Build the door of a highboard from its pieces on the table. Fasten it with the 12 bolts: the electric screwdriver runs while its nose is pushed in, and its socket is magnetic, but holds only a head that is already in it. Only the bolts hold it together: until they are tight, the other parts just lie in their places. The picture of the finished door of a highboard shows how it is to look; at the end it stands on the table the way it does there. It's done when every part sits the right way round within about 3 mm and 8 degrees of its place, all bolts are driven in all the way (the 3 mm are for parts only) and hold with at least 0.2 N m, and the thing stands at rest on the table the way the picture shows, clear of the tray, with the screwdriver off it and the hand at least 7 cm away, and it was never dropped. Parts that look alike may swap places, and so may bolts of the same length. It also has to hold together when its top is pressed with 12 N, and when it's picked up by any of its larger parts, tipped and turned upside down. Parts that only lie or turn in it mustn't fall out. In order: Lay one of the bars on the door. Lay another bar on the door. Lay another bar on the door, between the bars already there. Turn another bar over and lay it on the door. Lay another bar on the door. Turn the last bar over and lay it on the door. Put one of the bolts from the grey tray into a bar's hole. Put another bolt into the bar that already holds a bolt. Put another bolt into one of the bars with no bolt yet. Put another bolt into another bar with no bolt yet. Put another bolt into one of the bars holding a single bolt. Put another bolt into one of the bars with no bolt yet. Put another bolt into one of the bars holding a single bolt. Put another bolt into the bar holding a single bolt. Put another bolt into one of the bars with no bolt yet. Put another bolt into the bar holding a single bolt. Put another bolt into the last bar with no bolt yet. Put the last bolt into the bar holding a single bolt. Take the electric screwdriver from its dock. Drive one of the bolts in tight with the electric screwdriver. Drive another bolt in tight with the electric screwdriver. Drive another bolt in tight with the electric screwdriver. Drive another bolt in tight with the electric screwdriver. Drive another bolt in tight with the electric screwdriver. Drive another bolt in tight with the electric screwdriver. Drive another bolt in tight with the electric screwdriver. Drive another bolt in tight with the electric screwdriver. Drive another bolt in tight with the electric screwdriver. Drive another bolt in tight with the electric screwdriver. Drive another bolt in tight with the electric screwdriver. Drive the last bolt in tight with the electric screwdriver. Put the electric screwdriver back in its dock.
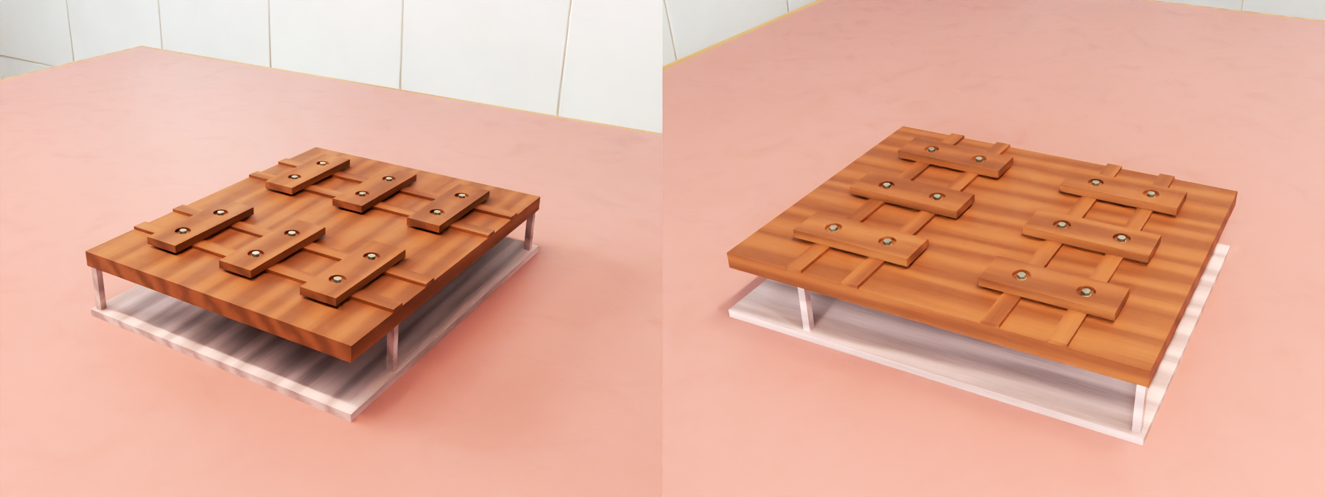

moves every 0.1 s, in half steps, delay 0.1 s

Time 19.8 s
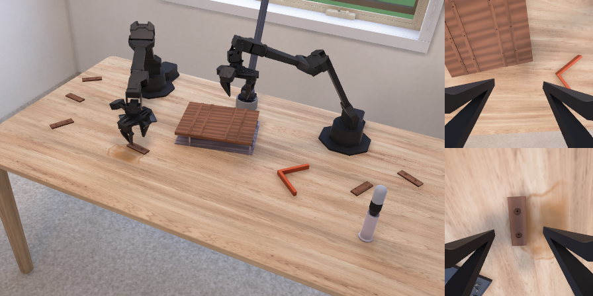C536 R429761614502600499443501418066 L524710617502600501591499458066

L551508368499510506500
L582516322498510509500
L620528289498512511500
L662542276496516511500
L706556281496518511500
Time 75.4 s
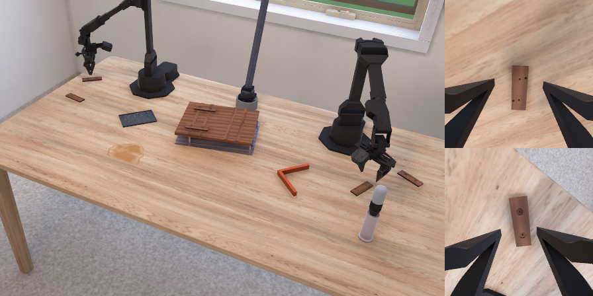C536 R351761754498600498482502598048 L645761568497600499564501423066

R499512504
R498520509500496500500
R496528509500494500500
R496534511500494500500
R498536509
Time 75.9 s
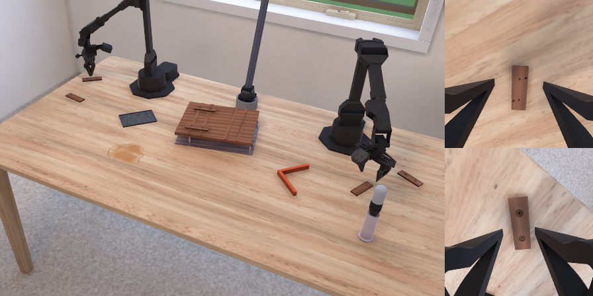C536 R351764755498600498480502598043 L645761568497600499564501423066

R497534507
R499526504
R499518504
hold
R498504502
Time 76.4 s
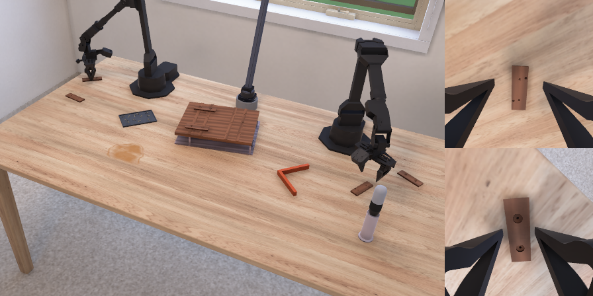C536 R350771755499600498478502598043 L645761568497600499564501423066

hold
hold
R500498502500500502460
R500498502500500502460
R500498502500500502460
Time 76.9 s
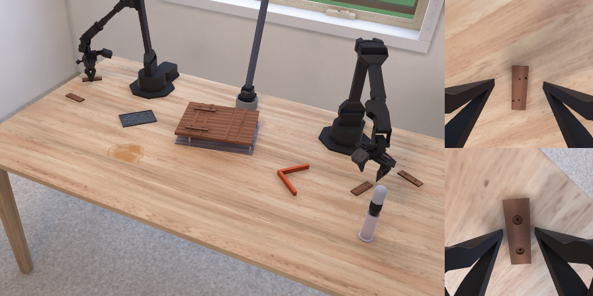C536 R350771755499600498478502597040 L645761568497600499564501423066

hold
R500498500500500500500
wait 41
R496490501500500502500
R490480502501500506500
R485472497501498506500
R483462489502494508500
R475454469502484508500
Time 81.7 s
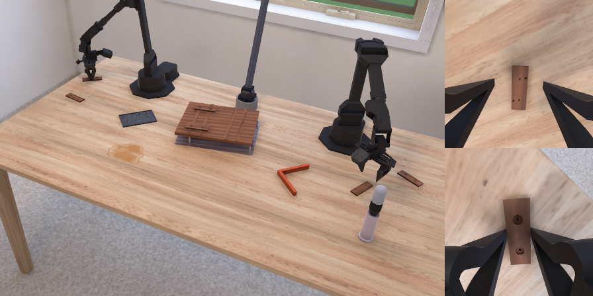C536 R351771756499600498478502597029 L645761568497600499564501423066

R464448440502474508500
R461452408500460508500
R462460381499450506500
R468466362499444506500
R475470348499440506500
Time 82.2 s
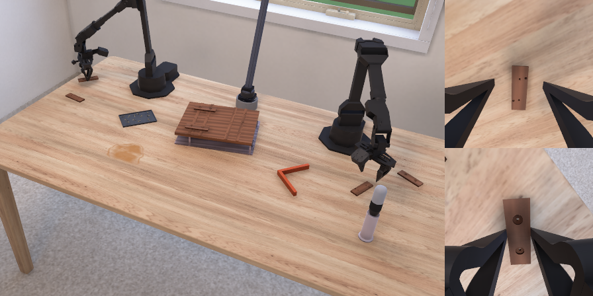C536 R348766744499600498461502592029 L645761568497600499564501423066

R485472339499438506500
R495474337499438504500
R508474339499440504500
R519474342499442504500
R532472346497442505500
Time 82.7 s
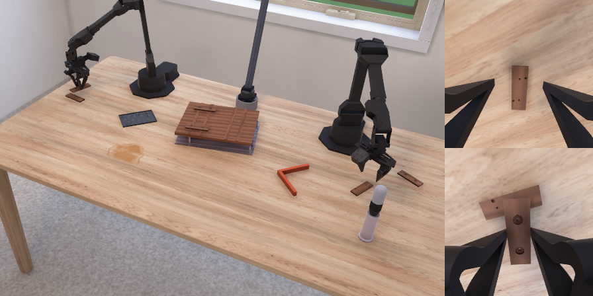C536 R347763717500600497431502572029 L645761568497600499564501423066

R542470347497442505500
R553472349497442505500
R562476351497442503500
R571478355497442503500
R580478360497444503500
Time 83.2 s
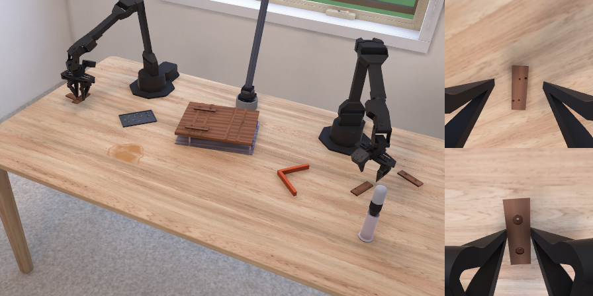C536 R357760685501600497407502537029 L645761568497600499564501423066

R589476366497444503500
R599474374497444503500
R609472382495444503500
R615470391495446503500
R625470399495446503500
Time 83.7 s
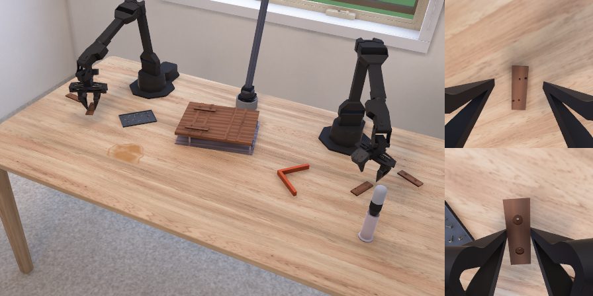C536 R376758661502600497400502499029 L645761568497600499564501423066

R634470409495448503500
R642472420495448503500
R648472429494448501500
R650474438496446501500
R649474449496448501500
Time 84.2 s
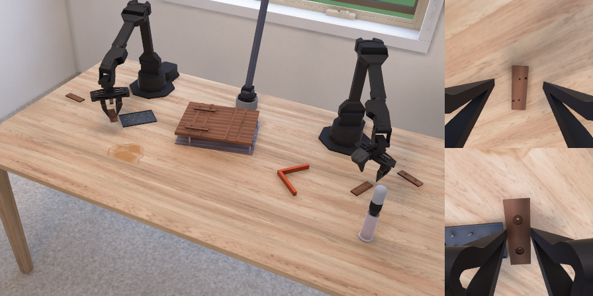C536 R400755647503600497405502468029 L645761568497600499564501423066

R650474457496448501500
R654470464494450499500
R658470472494450499500
R659470479494450499500
R661472489494448499500
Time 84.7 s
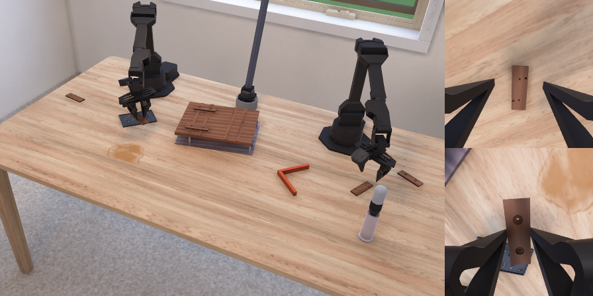C536 R432752639503600499424502435029 L645761568497600499564501423066

R662474499494450499500
R662474511493450497500
R660472522495450497500
R656474531495452497500
R649480537495454497500
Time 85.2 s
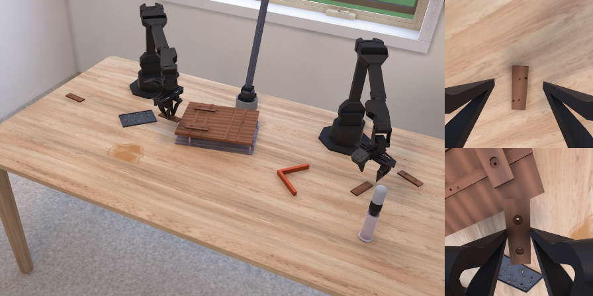C536 R460750640504600499447501415029 L645761568497600499564501423066

R635488538493458497500
R618494535493462497500
R590502529495472497500
R562510521498482498500
R537512512
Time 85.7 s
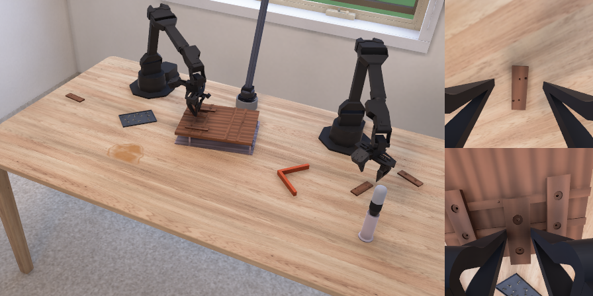C536 R487750650504600500475501403029 L645761568497600499564501423066

R522508505
hold
R509498502
hold
hold
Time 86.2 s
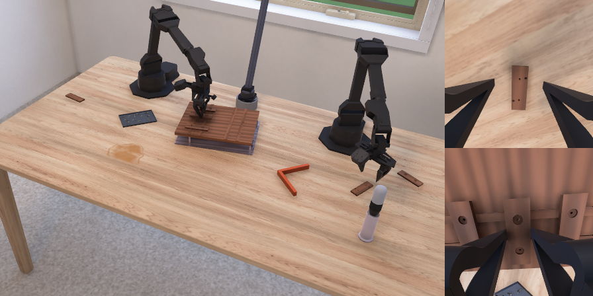C536 R492753651505600500478501402029 L645761568497600499564501423066

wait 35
R506496501
R504498499498498498500
R504504501
R504508501498498500500
R504508501
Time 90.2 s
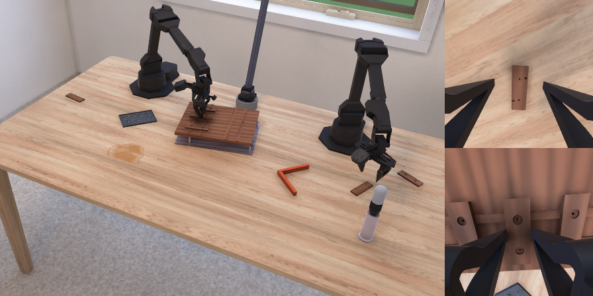C536 R492754651505600500478501402029 L645761568497600499564501423066

R504508501
R506504501
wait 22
R506502501500498500500
hold
hold
hold
hold
hold
hold
hold
hold
R505486497497498497500
R506468490493500495500
R508458490
R508454490492500493500
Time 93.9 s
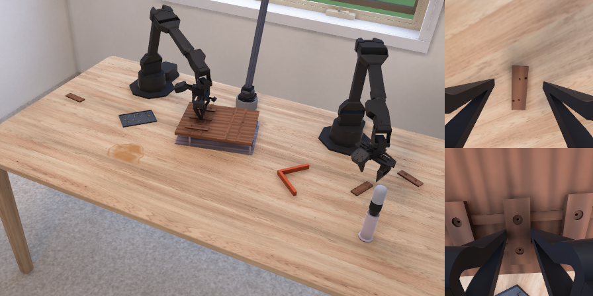C536 R491756651504600500479501402029 L645761568497600499564501423066

R510460488494500493500
R510472488497500495500
R506482490
R503492493498500498500
R501498494
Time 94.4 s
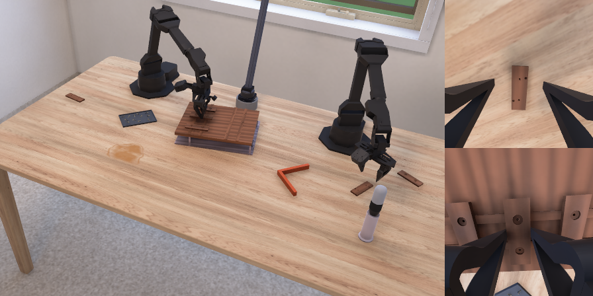C536 R492754651504600501479501402029 L645761568497600499564501423066

hold
R501498496
R499496496
hold
hold
hold
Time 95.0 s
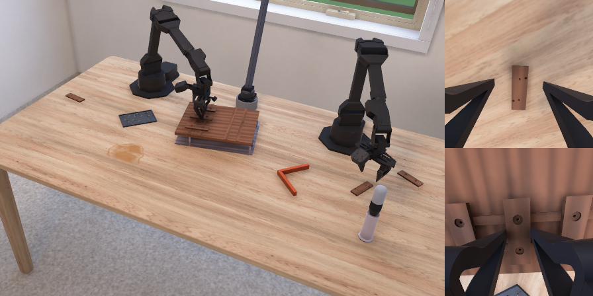C536 R492755651504600500479501402029 L645761568497600499564501423066

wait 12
R500494498
R500496500
R503496503
R508496507
R505494505
R498492498
R492490493
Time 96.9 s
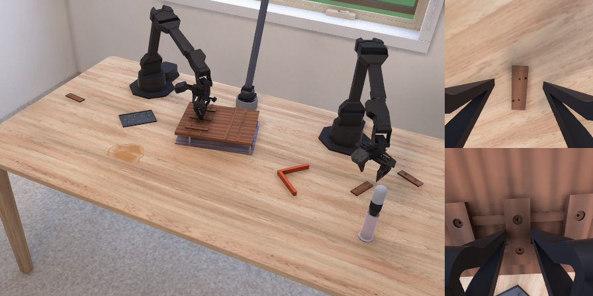C536 R492756652504600501479501402029 L645761568497600499564501423066

hold
R495490495
R504490501
R509492504
hold
R505492503
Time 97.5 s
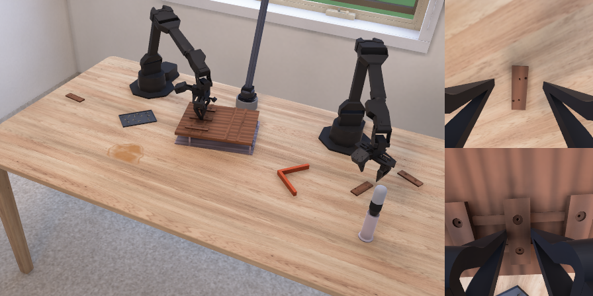C536 R492756652504600500479501402029 L645761568497600499564501423066

R497492497
R492492493
hold
R497494495
R504494501500500498500
R510494506
R511494506
R510496506
R505496503
R502498502
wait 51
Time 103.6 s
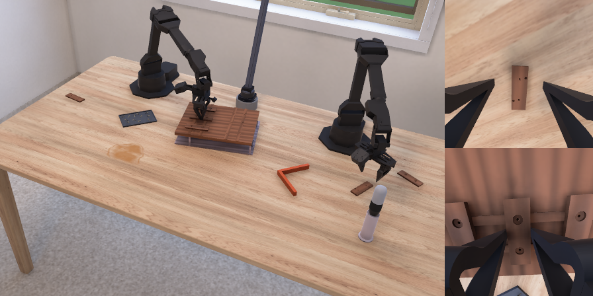C536 R492756652504600500479501402029 L645761568497600499564501423066

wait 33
R502498502500500498515
hold
hold
hold
L500490492496500501477
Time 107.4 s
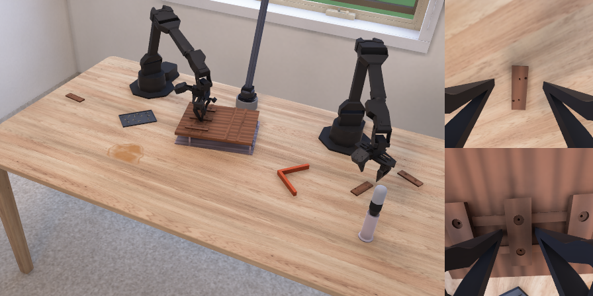C536 R492757652504600501479502402044 L645761568497600499564501423066

R505482495495500497500 L501496494
R508464490493500495500 L502506498498498500500
R507452486 L503516497498496500500
R507442484492500493500 L504528499498494500500
R508434482494504491500 L503536497496494501500
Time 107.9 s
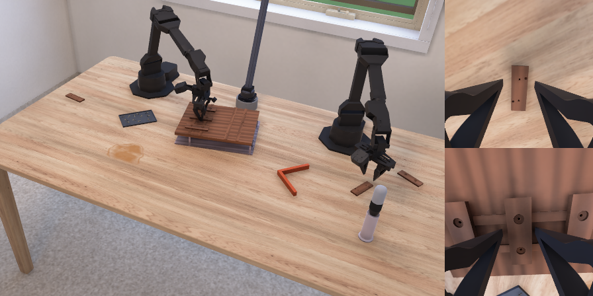C536 R492756652504600501479502402044 L645762567497600499564501423043

R510430479499508486500 L503542497496494501500
R512430473505516478500 L502540498496494501500
R515430464514526470504 L502534498
R517432455520532463500 L503524497
R518438451525538458500 L503514497498498500460
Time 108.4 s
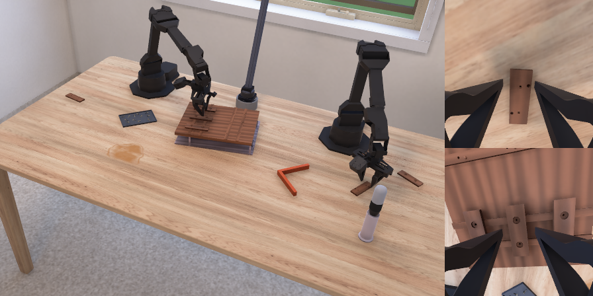C536 R494748650512599506473509404044 L645769567497600497566500425043

R519442447529540455500 L505506497498498500460
R521442444529542453500 L503502497498498500462
R521440444529542453500
R521438444528542451500
R519438447528542451500
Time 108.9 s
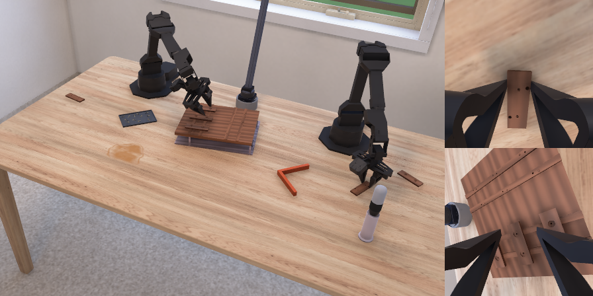C536 R497740642541589519456538419048 L645771567496600497566500425030

R517438447527540453500
R515436448527540453500
R515434446526540451500
R513436446526542451500
R511440446528542451500
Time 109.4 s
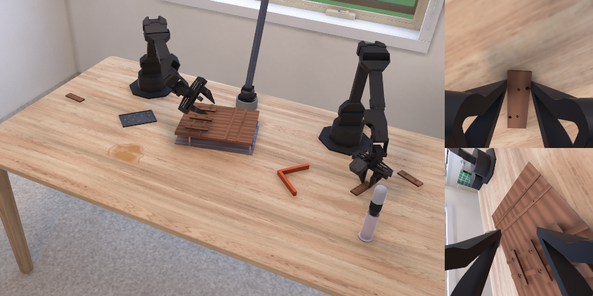C536 R500732633571568521452567444048 L645771567496600497566500425030

R513444446530544450500
R513448446530542448500
R513450446530542448500
R511446446530542448500
R509446449528542449500
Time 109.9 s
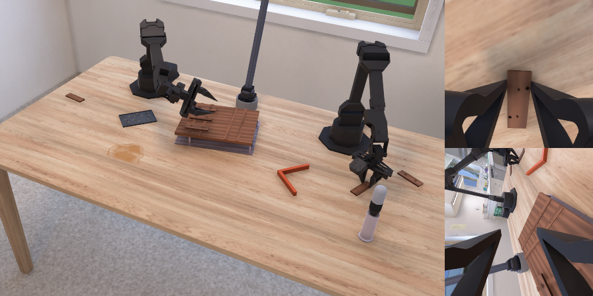C536 R503724623592538509466590472048 L645771567496600497566500425030

R509448449526540449500
R508450453523536454500
R505454458519532457500
R505460466515524466500
R505466476509518474500
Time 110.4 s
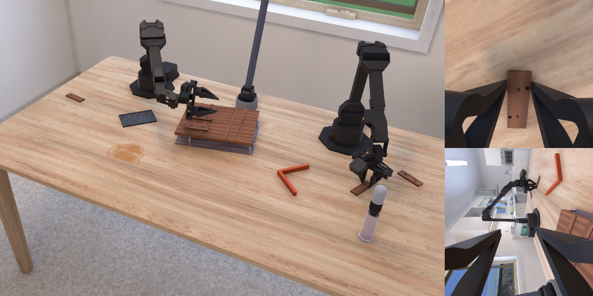C536 R505717614599508488492600495048 L645771567496600497566500425030

R508472488504510483500
hold
hold
hold
hold
hold
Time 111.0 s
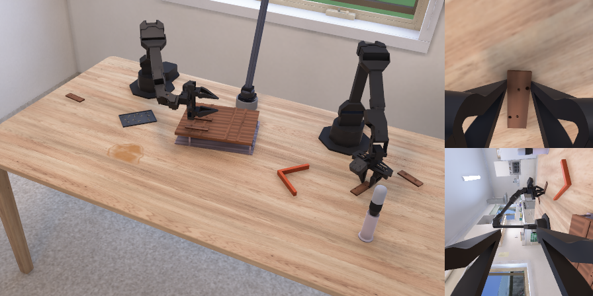C536 R505714611598498480503600500048 L645771567496600497566500425030

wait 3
L503494495498500498500
L502484489494500499500
L499472488
L495460487492502502500
L482446482492502508500
L461436472491500516500
L433430464496498528500
L400428456498496539500
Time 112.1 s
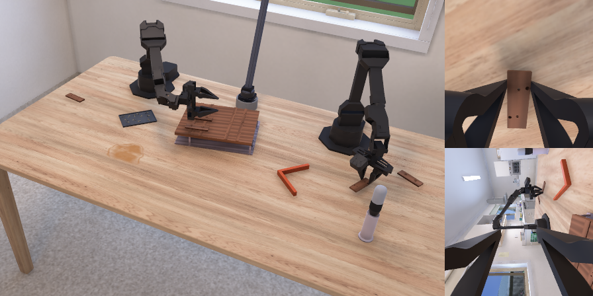C536 R505714611598498480503600501048 L644767567493600497567502425030

L378428457501496551500
L363430463504494556500
L356432470507494560500
L353428475511492559500
L351426484513492559500
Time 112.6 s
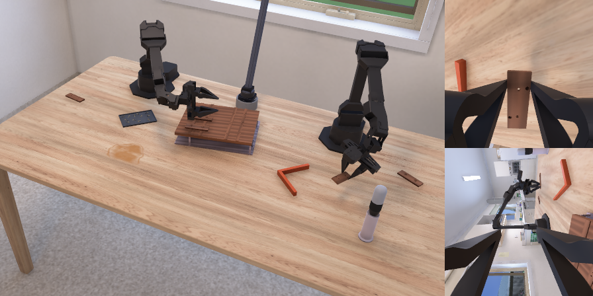C536 R505714611598498480503600501048 L619755561459591500565530430030

L351422494514492556500
R505486503 L351426512518490555500
L351432531522490555500
L353436540524492552500
L358438545525492548500
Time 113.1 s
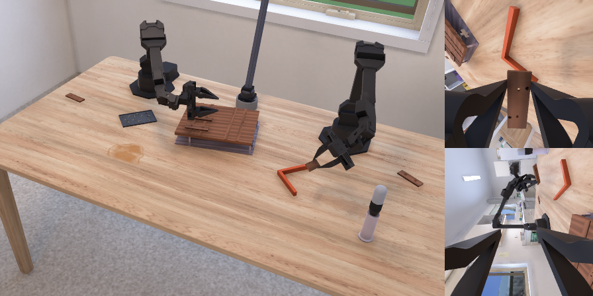C536 R505714611598498480503600501048 L591742563428569507552560440030

L364434550526492545500
L367430558526492543500
L369428566528490543500
L372426571530490543500
L377424576530490543500
